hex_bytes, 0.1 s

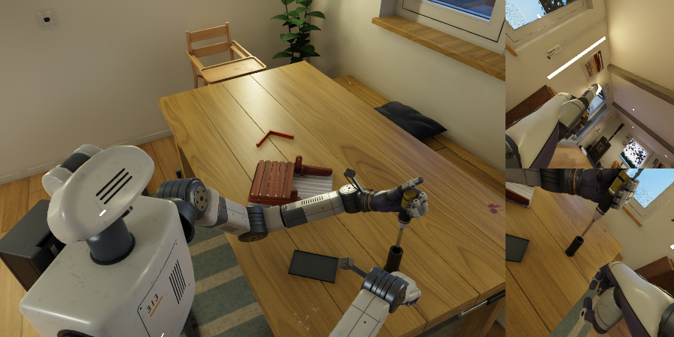R 281 884 525, 0 100 1, 72 -1 69, 7, tips 18 31 107, 18 62 107, 6 44 74, -10 40 66, -22 39 59. L 367 717 674, 18 -23 -96, -91 34 -25, 0, tips 69 -93 80, 22 -48 85, 5 -40 79, -11 -41 78, -29 -44 74. Base. Camera 1037, -4 63 78, 100 7 0

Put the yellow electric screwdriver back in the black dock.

800800800800800800EDF8008008008008008008008008008008008008008008007D78157F7811803801FFF800800800800800800800800800800800800800800800800800800
